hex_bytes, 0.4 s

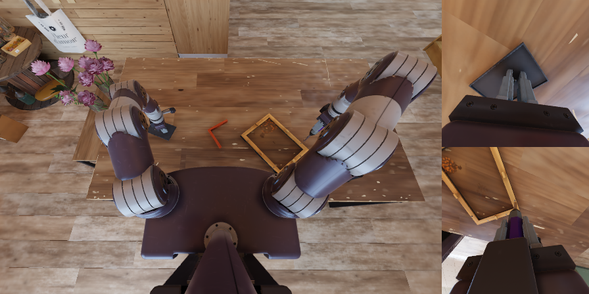R 451 705 385, -1 100 0, 86 0 50, 31. L -328 899 474, -1 100 1, 33 1 -94, 14. Base. Head 0 68. Camera 915, 0 93 37, 100 0 0

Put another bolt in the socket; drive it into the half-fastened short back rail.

800800800800800800FF076881071E8077A4800D90800800800800800
